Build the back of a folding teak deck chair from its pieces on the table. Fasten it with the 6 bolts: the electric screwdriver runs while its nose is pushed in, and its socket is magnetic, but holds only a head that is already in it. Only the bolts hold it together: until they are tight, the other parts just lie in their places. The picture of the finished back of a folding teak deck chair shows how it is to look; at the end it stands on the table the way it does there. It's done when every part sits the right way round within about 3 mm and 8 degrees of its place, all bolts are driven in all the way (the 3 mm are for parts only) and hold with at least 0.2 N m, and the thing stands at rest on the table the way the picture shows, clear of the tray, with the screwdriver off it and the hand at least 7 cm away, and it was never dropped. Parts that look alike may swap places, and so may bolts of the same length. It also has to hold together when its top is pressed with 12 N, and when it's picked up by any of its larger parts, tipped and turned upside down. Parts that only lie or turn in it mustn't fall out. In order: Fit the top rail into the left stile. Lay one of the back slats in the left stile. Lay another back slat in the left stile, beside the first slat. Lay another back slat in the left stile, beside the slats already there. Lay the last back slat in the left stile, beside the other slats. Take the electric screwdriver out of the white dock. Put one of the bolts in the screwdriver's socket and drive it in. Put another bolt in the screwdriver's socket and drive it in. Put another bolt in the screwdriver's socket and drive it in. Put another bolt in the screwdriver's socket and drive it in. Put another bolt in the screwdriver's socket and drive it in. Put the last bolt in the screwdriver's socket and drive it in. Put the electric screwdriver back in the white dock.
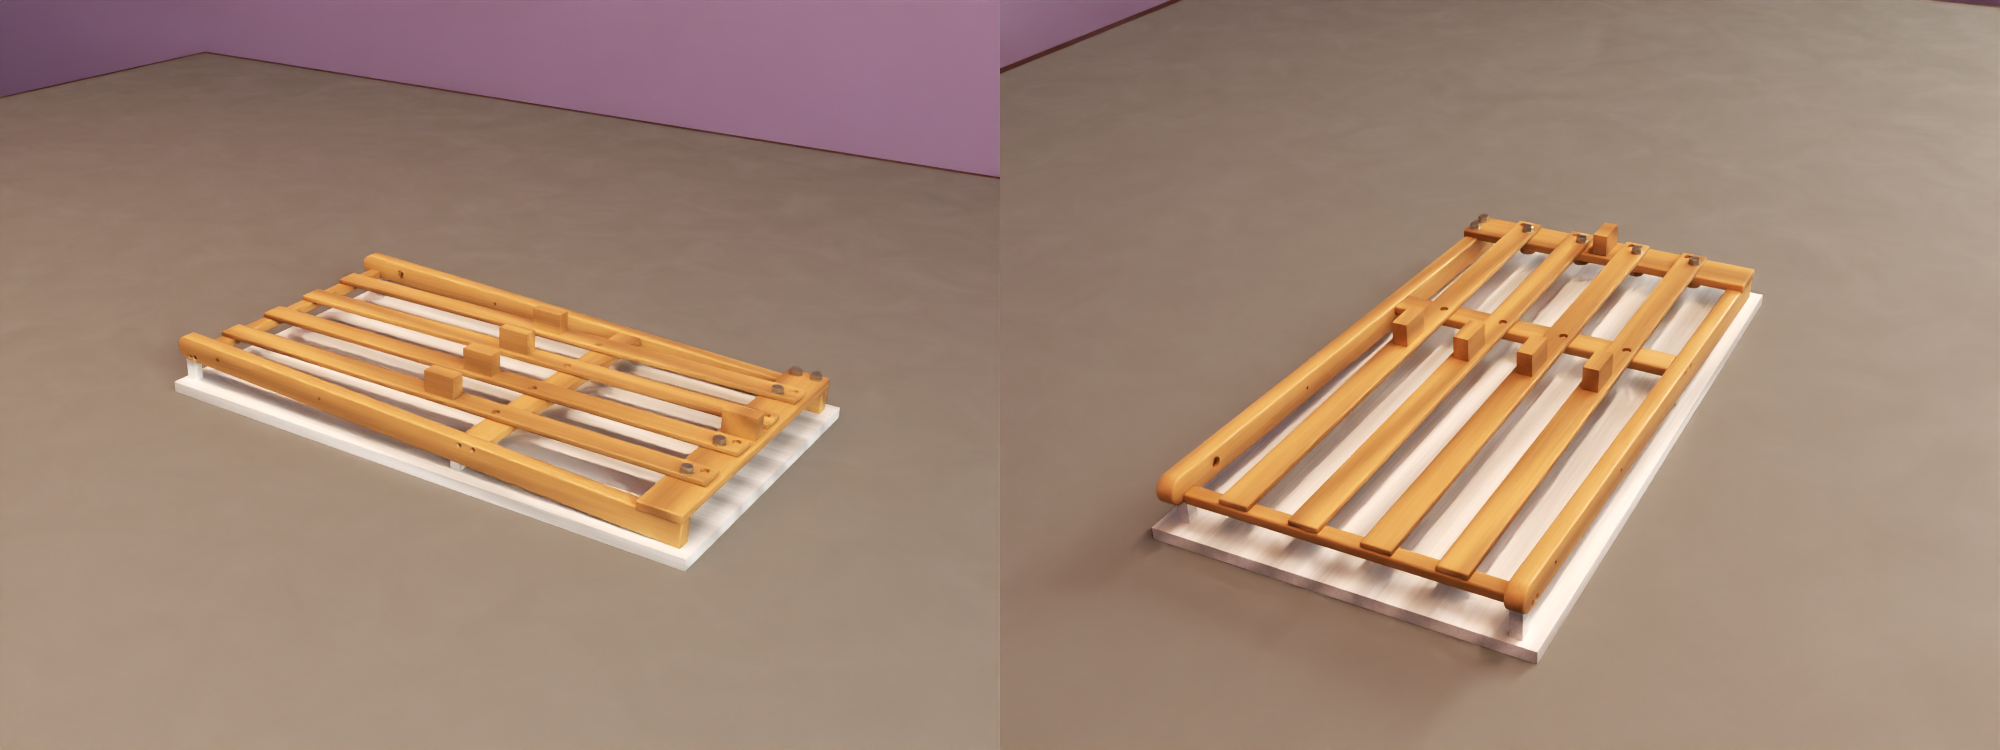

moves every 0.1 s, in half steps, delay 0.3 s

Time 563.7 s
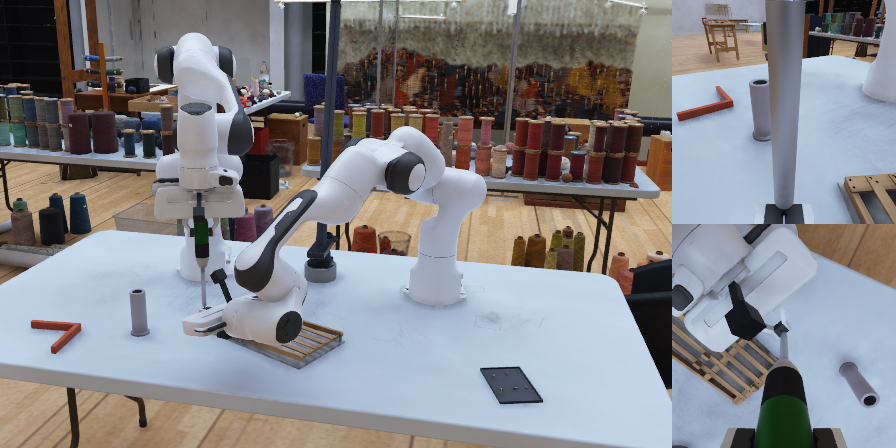C517 R426625630501600499402501483033e405538742 L426671629427519565566500575001e531589663

R500500500
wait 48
L500500500500500500515
L500500500500500500510
hold
hold
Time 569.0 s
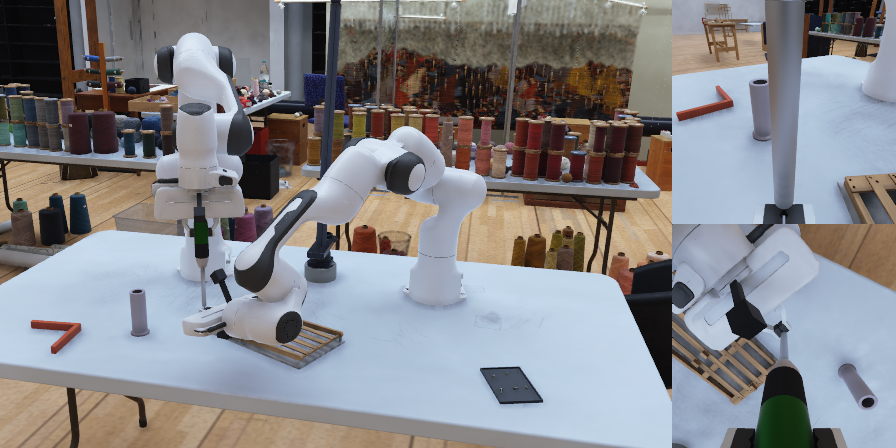C517 R426625630502600500402501482033e405538742 L425672630427519565566500575002e531589663

hold
hold
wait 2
R500498500500498500500
hold
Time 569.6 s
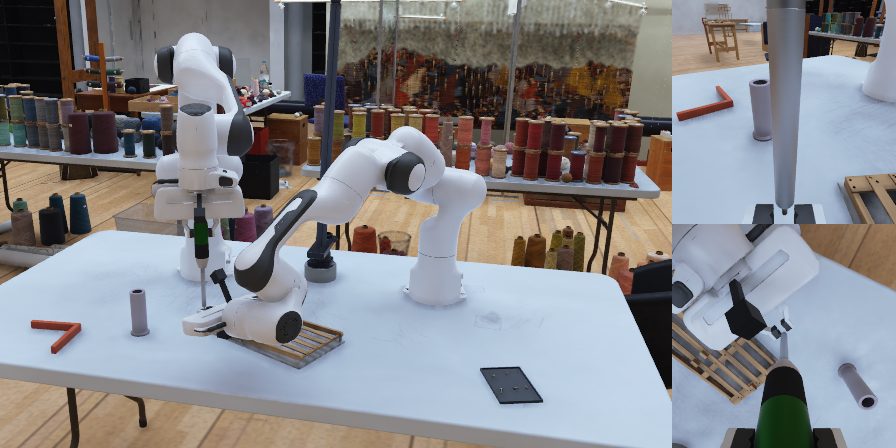C517 R426625630501600500402501482033e405538742 L425671629427519565566500575012e531589663

hold
R500494500
R500490500
R500486500
R501484502
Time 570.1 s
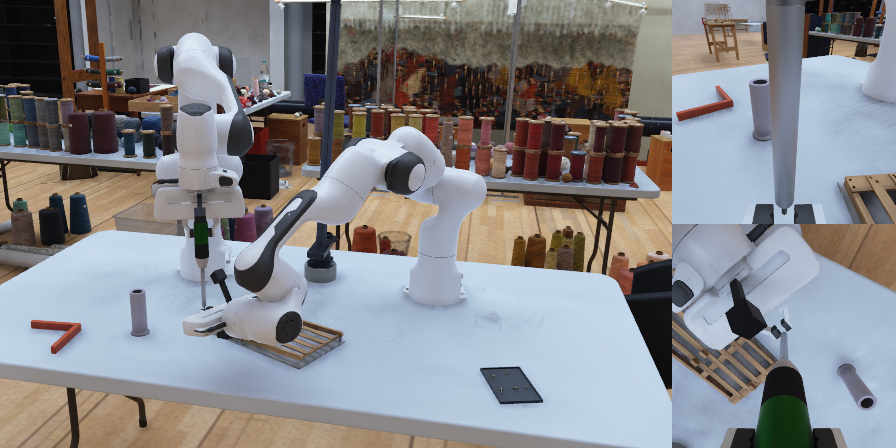C517 R426625630501600500402501481033e405538742 L425672630427519565566500575012e531590663

R500476500
R500474500
R500476500
R500486500
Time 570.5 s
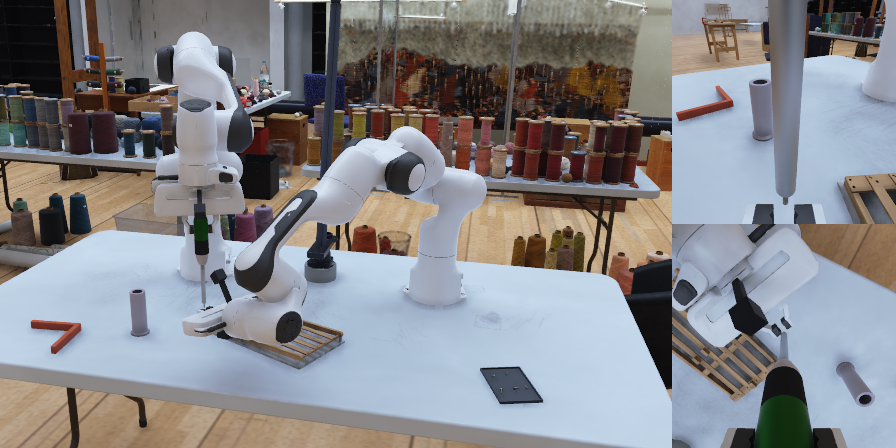C517 R426623630501600500402501481033e405538743 L425672630427519565566500575012e531590663

hold
R500498500
hold
hold
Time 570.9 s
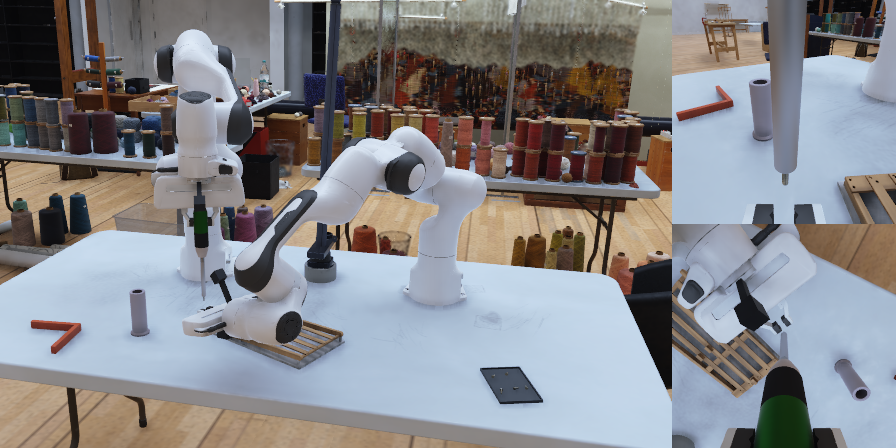C517 R426619630501600500402501481033e405538744 L426672630427519565566500575012e531590663

hold
hold
hold
hold
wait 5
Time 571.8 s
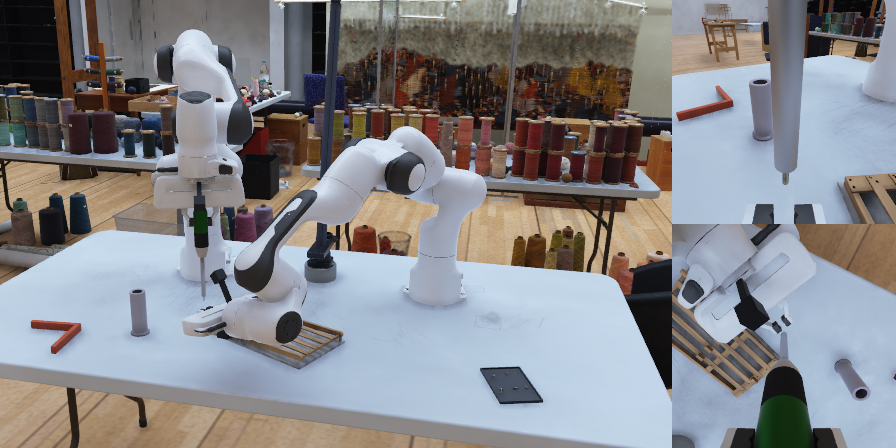C517 R426619630501600500402501481033e405538744 L425672630427519565566500575012e531590663

hold
hold
hold
hold
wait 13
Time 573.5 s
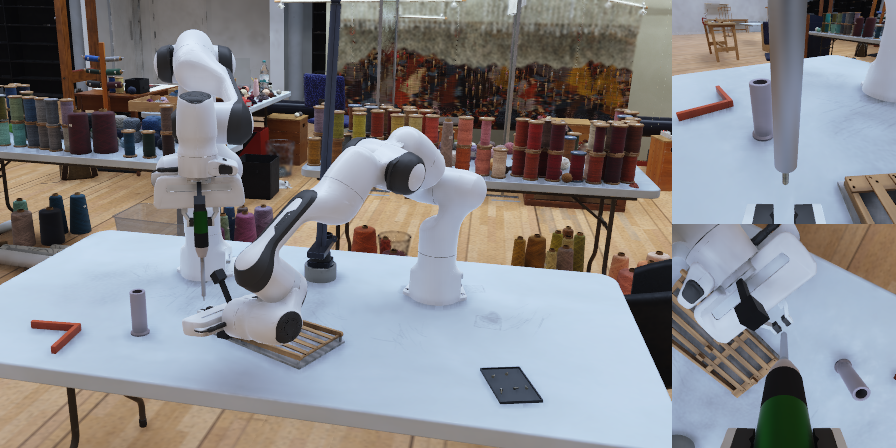C517 R426619630501600500402501481033e405538744 L425672630427519565566500575012e531590663

hold
hold
hold
hold
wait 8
